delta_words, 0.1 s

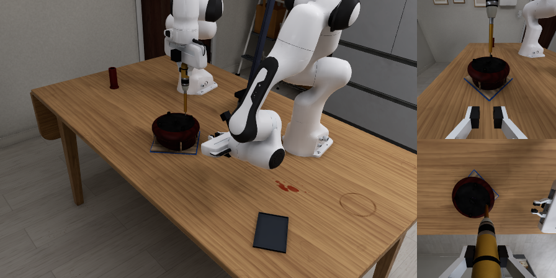R -70 530 1308, -2 100 -3, 66 -1 -75, 29. L 43 715 1158, -65 19 74, 75 0 66, 18. Camera 859, 1 53 85, 100 -3 0

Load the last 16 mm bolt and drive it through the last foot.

R left 33 up 2 away 43 tipaway 0 close 29 L right 0 tipaway 0
